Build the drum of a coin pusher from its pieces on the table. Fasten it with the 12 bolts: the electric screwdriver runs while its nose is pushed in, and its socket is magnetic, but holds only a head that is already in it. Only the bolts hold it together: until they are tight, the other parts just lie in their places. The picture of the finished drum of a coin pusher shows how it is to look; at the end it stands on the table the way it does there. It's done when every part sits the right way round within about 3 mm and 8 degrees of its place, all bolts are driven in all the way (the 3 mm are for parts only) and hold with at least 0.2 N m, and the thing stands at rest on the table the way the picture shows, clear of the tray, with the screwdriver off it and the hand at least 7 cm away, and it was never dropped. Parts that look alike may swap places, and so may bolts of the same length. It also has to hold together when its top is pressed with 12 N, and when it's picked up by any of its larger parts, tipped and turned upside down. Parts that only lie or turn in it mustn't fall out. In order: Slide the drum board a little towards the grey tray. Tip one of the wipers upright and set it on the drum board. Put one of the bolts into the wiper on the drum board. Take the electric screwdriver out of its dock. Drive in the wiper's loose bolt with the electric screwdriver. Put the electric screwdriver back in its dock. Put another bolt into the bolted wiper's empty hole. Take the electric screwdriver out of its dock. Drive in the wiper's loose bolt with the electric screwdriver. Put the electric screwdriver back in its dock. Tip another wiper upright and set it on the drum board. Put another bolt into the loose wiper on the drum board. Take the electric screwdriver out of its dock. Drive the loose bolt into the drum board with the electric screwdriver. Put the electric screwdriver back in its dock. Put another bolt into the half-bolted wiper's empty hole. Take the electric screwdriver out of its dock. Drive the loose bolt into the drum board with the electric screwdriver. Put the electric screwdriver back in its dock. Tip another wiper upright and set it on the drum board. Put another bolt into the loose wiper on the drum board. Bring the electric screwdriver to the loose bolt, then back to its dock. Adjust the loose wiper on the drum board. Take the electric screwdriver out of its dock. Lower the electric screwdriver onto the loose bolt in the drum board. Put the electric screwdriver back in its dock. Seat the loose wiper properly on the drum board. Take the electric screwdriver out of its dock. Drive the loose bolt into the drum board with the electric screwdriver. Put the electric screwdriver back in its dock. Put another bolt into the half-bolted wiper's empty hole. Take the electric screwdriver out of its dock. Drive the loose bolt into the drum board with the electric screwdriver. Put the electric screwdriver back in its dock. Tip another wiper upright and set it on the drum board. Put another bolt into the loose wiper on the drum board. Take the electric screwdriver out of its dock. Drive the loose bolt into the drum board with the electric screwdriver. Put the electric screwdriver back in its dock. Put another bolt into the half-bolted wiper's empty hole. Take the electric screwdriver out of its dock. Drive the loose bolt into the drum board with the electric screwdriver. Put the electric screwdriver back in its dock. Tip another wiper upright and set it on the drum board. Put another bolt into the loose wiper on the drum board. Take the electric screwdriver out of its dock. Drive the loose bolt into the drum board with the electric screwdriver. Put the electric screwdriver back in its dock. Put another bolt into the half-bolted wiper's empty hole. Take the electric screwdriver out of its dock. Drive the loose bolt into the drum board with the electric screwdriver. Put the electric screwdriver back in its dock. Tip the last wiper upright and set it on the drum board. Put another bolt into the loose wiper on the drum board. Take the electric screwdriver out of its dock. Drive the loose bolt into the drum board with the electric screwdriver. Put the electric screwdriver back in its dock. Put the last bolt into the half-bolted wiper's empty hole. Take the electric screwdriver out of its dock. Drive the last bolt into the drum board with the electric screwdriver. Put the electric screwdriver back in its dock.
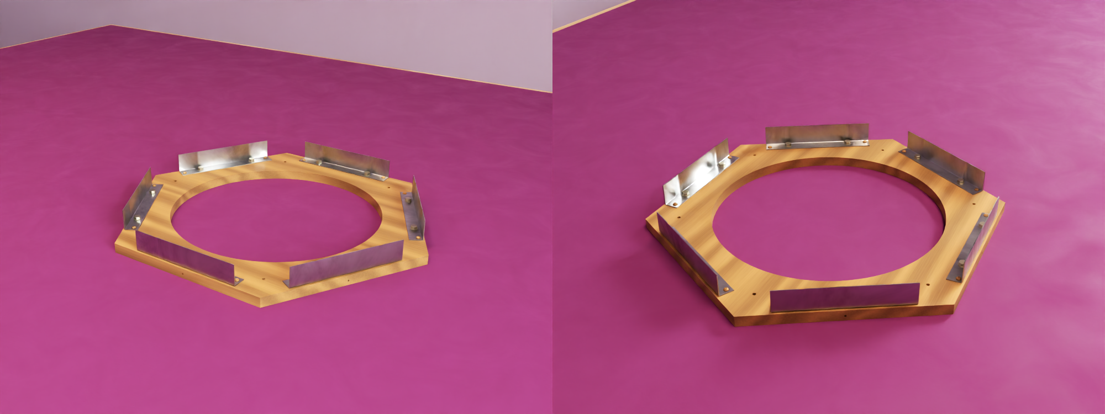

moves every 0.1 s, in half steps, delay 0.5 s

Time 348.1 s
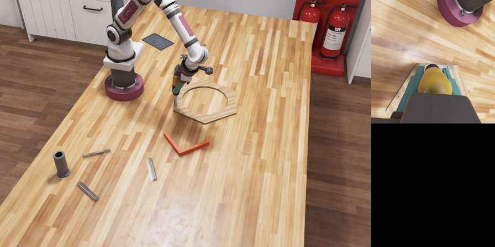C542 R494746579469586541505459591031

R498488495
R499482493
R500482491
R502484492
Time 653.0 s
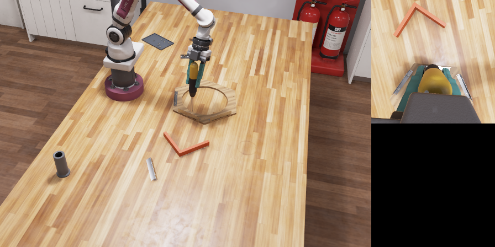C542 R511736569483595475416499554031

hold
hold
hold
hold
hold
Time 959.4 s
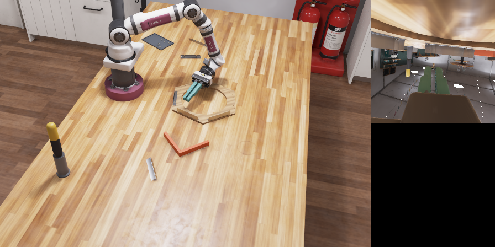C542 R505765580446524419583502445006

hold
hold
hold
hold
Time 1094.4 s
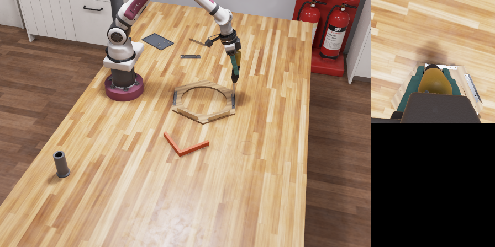C542 R558742603530595498493500400031

hold
R500506500
hold
hold
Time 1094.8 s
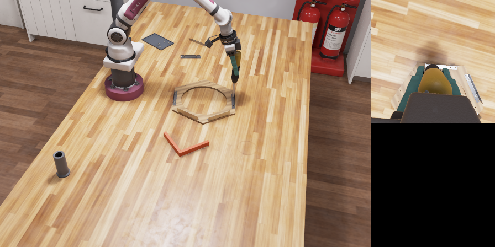C542 R558743603530595498493500400031

R500506500
hold
R500506500
hold
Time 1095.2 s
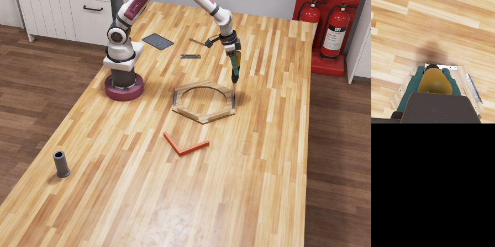C542 R558743603530595498493500400031

hold
R500506500
hold
hold
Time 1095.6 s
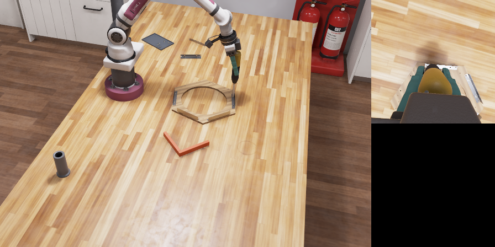C542 R558743603530595498493500400031

hold
R500506500
hold
hold
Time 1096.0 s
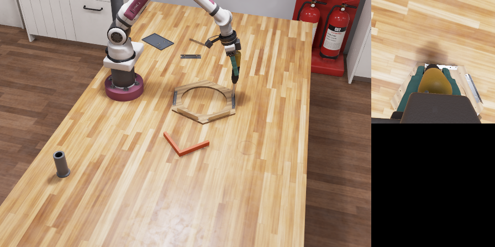C542 R558743603530595498493500400031

R500506500
hold
hold
R500506500
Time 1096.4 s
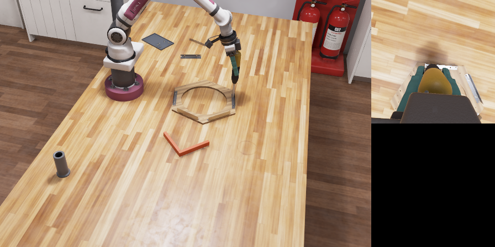C542 R558743603530595498493500400031

hold
hold
R500506500
hold
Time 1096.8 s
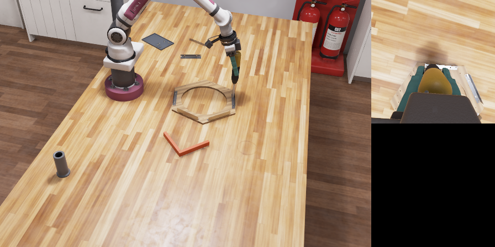C542 R558743603530595498493500400031

hold
hold
hold
hold
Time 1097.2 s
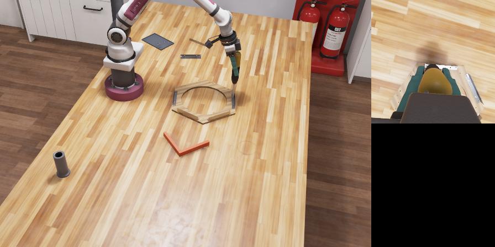C542 R558743603530595498493500400031

hold
hold
hold
hold
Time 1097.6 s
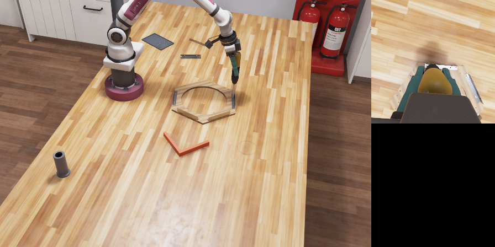C542 R558744603530595498493500400031

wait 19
R499506497503500499500
R499508493505500498500
R498508490510500498500
R497506488510500498500
R497506488512502499500
R498508486512502497500
R496508485514502498500
R496508485514500498500
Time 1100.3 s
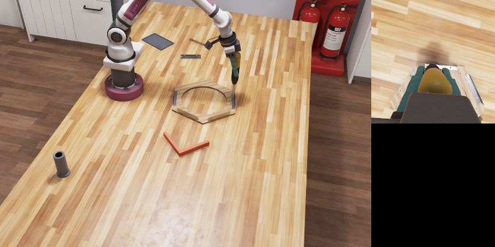C542 R558744602531595501493504400031

R497508488512500499500
R498508490512500499500
R498508490511502501500
R498508490509502500500
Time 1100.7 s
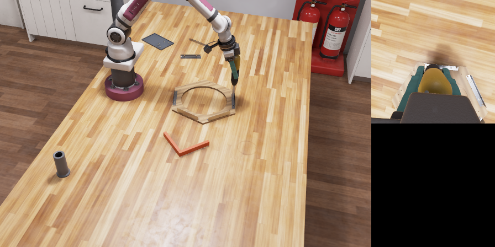C542 R557744598533594511493513401031

R497510492510500498500
R497510492510500498500
R497508492509500500500
R497508492509500500500
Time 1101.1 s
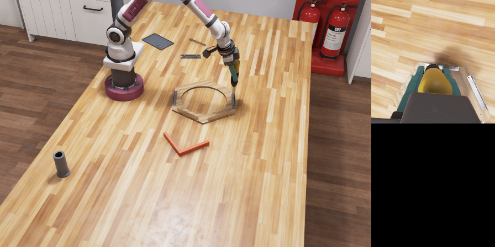C542 R556744596534592518494522403031

R497510492509500500500
R496510494509502500500
R498510495509502500500
R498510495509500500500
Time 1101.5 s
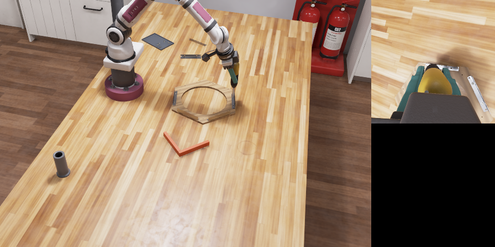C542 R556745594535590525494529404031

R499510493509500500500
R498510495509500500500
R497510496506500501500
R497508496506500501500
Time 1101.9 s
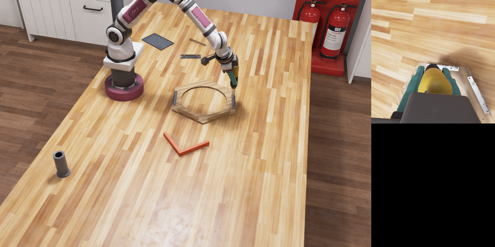C542 R556746592537588530494535406031

R499508497506500501500
R498508499
R498504499
R498500499
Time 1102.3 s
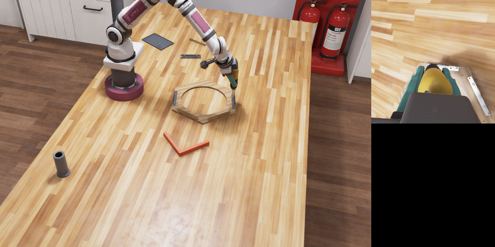C542 R555747590538585536495540409031

R498498499
R498494499
R498490495
R499484493
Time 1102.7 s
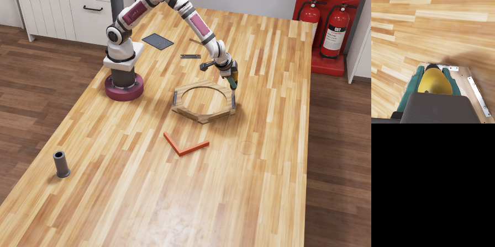C542 R555747589538584538495543410031

R499480493
R499482493
R498488495
hold
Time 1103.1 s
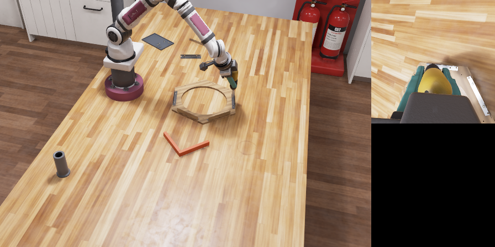C542 R555746588538585538494543410031

R500498500
hold
hold
hold
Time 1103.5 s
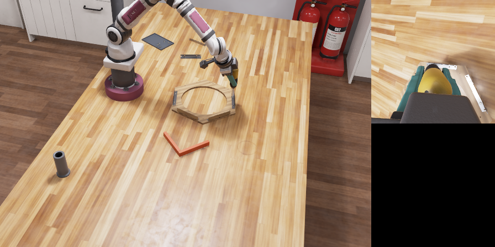C542 R554742587537585538494543410031

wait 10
R493490492
R484478482
R461474466500502500500
R435478456499506502500
R414484448498514504500
R406484447497522507500
R404484446496526509500
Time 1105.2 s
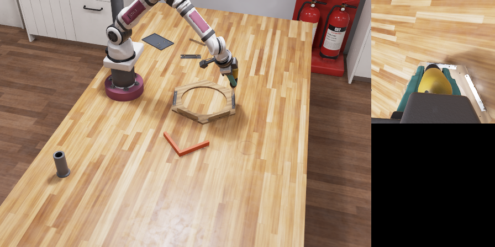C542 R553741586537585538494543410031

R403486448496526509500
R403486448496528509500
R403484448496530509500
R403484448496530509500
